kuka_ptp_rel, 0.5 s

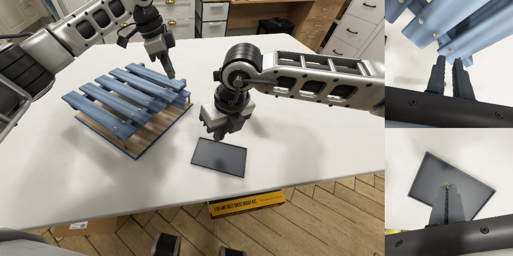R joints 86 19 -90 104 -99 86 49, 400 -2 65, 8 6 -99, 59 -81 -1, 2. L joints 80 32 -63 70 84 -95 -39, 565 171 137, 7 -27 -96, 97 26 0, 12. Torso joints 302. Base. Head 11 49. Camera 117 15 413, 65 13 -75, 19 -98 0

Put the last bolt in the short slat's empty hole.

R: PTP_REL {A1 -1.45, A2 4.93, A3 1.66, A4 3.73, A5 -5.42, A6 -10.15, A7 -16.84}
R: GRIP(0.8)
L: PTP_REL {A1 0.04, A2 -0.08, A3 0.00, A4 -0.09, A5 -0.01, A6 -0.02, A7 -0.01}
